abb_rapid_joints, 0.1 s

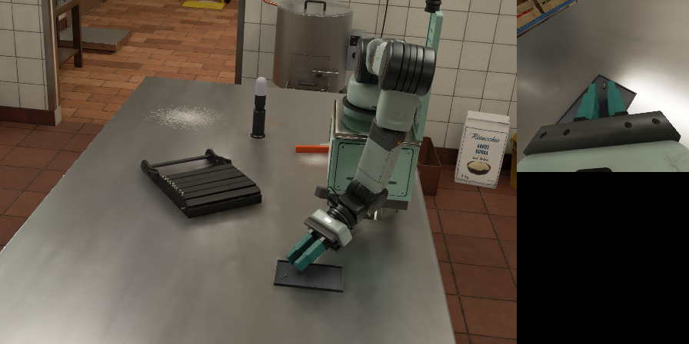R joints -95 70 -7 129 -140 68 20, 154 384 38, 63 58 -52, 68 -74 0, 20. Camera 143 1740 874, 7 -90 -42, -99 -11 6
MoveAbsJ [-94.6,70.2,-6.8,129.3,-140.2,68.4,20.1], vmax, fine, tool0;
g_MoveTo 20.2;

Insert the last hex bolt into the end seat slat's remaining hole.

MoveAbsJ [-94.4,70.3,-6.9,129.2,-140.5,68.3,20.1], vmax, fine, tool0;
g_MoveTo 15.2;
